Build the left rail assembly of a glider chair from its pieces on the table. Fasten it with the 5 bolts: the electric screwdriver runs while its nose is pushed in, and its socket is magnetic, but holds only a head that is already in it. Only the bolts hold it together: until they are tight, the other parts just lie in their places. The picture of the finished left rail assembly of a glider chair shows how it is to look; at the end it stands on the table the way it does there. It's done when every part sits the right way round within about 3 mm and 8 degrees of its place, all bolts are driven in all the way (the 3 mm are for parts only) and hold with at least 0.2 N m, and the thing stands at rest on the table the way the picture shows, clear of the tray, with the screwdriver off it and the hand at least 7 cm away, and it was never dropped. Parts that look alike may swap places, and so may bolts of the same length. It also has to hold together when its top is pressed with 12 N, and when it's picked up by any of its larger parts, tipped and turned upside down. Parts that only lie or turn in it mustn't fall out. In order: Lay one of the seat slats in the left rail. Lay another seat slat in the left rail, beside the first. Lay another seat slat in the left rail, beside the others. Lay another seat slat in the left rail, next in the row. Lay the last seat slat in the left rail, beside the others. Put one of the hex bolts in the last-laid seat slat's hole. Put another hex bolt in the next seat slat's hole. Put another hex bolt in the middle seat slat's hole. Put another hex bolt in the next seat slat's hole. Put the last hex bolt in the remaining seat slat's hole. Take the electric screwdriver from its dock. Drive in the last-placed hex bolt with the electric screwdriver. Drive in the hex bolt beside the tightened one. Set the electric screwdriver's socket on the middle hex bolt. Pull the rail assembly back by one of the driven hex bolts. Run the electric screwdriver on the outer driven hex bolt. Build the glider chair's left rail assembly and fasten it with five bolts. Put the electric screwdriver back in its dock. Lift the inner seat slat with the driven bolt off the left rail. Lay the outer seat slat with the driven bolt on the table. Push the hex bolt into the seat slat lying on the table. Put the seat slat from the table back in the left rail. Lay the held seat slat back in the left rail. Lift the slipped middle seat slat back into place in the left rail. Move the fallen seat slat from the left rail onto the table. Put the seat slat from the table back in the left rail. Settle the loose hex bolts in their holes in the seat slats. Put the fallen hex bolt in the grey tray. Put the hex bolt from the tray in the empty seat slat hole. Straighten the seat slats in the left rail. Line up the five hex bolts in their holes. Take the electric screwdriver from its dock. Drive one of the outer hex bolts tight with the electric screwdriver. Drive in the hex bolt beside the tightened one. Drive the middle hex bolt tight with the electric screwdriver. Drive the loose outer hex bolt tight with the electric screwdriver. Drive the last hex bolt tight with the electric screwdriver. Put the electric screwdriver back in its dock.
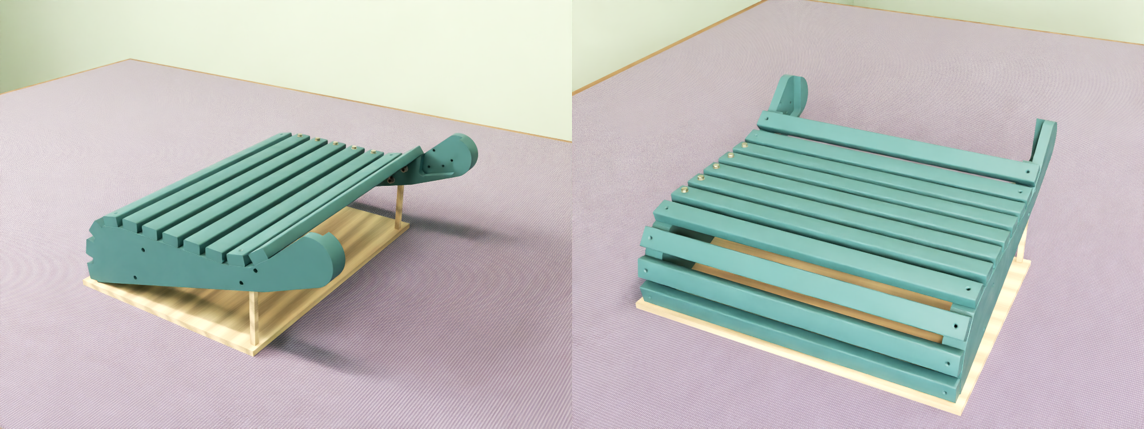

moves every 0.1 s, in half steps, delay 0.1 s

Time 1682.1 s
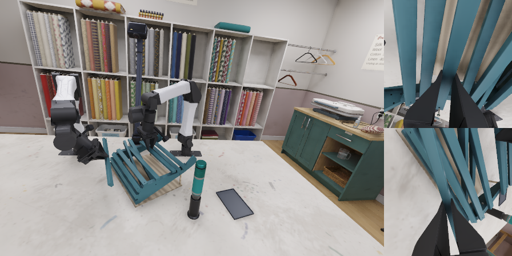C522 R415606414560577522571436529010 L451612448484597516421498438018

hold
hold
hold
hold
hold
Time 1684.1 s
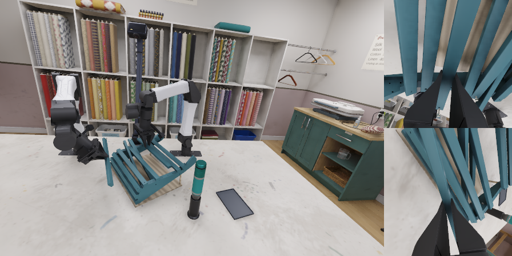C522 R415606414560577522571436529010 L445611456485597517421498439018

hold
hold
hold
hold
hold
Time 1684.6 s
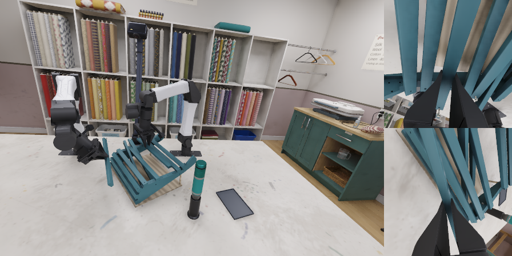C522 R415606414560577522571436529010 L445611456484597517421498438018

hold
hold
hold
hold
hold
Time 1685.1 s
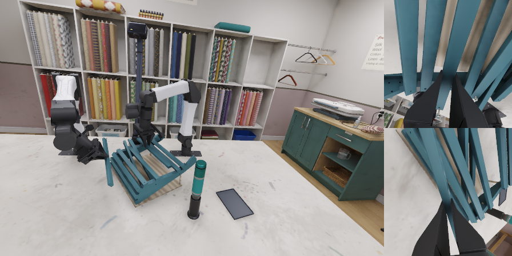C522 R415606414560577522571436529010 L445611456484597516421498438018

hold
hold
hold
hold
hold
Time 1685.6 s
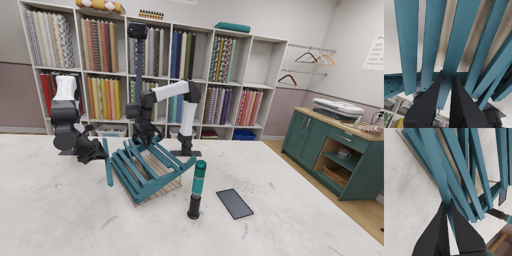C522 R415606414560577522571436529010 L445611456484597516421498438018

hold
hold
hold
hold
hold
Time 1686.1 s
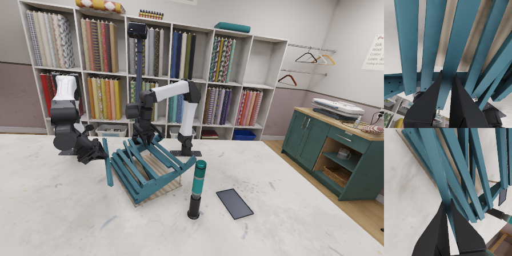C522 R415606414560577522571436529010 L445611456484597516421498438018

hold
hold
hold
hold
hold
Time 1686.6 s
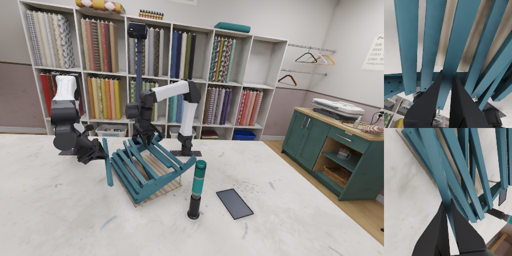C522 R415606414560577522571436529010 L445611456484597516421498438018

hold
hold
hold
hold
hold
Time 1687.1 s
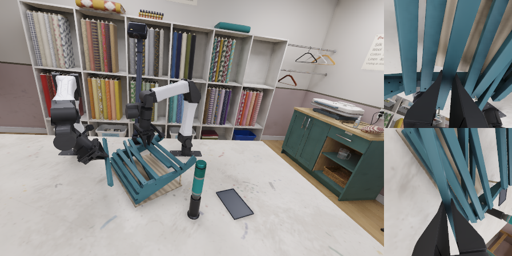C522 R415606414560577522571436529010 L445611456484597516421498438018

hold
hold
hold
hold
hold
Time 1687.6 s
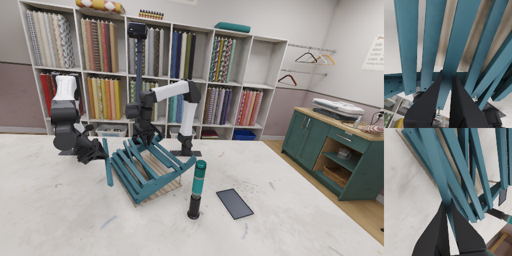C522 R415606414560577522571436529010 L445611456484597516421498438018

hold
hold
hold
hold
hold
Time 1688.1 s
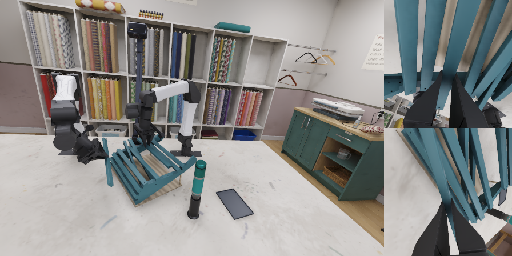C522 R415606414560577522571436529010 L445611456484597516421498438018

hold
hold
hold
hold
hold
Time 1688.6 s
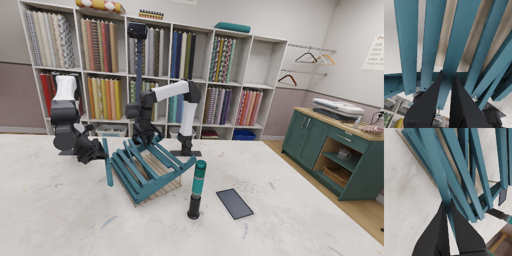C522 R415606414560577522571436529010 L445611456484597516421498438018

hold
hold
hold
hold
hold
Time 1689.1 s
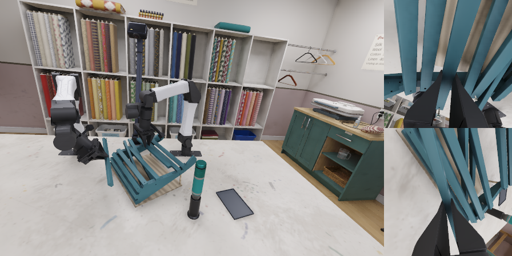C522 R415606414560577522571436529010 L445611456484597516421498438018

hold
hold
hold
hold
hold
